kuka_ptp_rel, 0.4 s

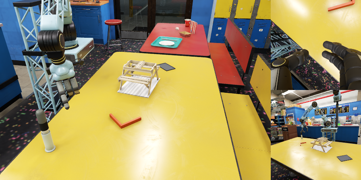R joints 55 29 -17 111 14 60 -20, 276 -476 231, -3 31 -95, 49 -82 -29, 37, tips 0 -33 174, 30 28 176, 0 28 176, -30 119 162. Torso joints 510. Base. Camera 729 -1325 729, -13 86 -49, 99 14 -1

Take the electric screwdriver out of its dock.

PTP_REL {A1 4.14, A2 0.94, A3 0.03, A4 -5.89, A5 -2.82, A6 -2.32, A7 -10.27}
GRIP(62.3)
SET_thumb({thumb_x 0.0, thumb_y -8.2, thumb_z 2.0})
SET_index({index_x 0.0, index_y 8.1, index_z 1.4})
SET_middle({middle_x 0.0, middle_y 8.2, middle_z 1.6})
SET_ring({ring_x 0.0, ring_y 4.0, ring_z -3.4})
